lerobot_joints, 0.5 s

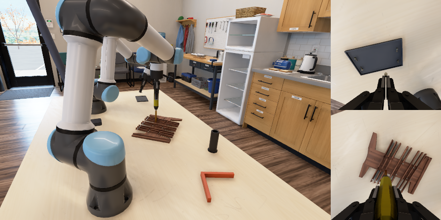R joints 42 16 95 110 90 60, 400 69 193, 0 -1 -100, -30 -95 1, 29. L joints -33 10 117 108 102 129, 441 571 87, -39 0 -92, -31 -94 13, 2. Camera 39 -926 521, 36 85 -37, 92 -38 3
{"right_j1.pos": 42.2, "right_j2.pos": 15.8, "right_j3.pos": 94.8, "right_j4.pos": 110.1, "right_j5.pos": 90.0, "right_j6.pos": 59.6, "right_grip.pos": 33, "left_j1.pos": -33.1, "left_j2.pos": 10.5, "left_j3.pos": 117.1, "left_j4.pos": 107.6, "left_j5.pos": 102.2, "left_j6.pos": 129.5, "left_grip.pos": 2}

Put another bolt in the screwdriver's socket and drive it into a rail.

{"right_j1.pos": 42.2, "right_j2.pos": 15.8, "right_j3.pos": 95.6, "right_j4.pos": 111.3, "right_j5.pos": 90.0, "right_j6.pos": 59.6, "right_grip.pos": 22, "left_j1.pos": -24.1, "left_j2.pos": 13.4, "left_j3.pos": 114.1, "left_j4.pos": 97.8, "left_j5.pos": 91.0, "left_j6.pos": 109.7, "left_grip.pos": 0}
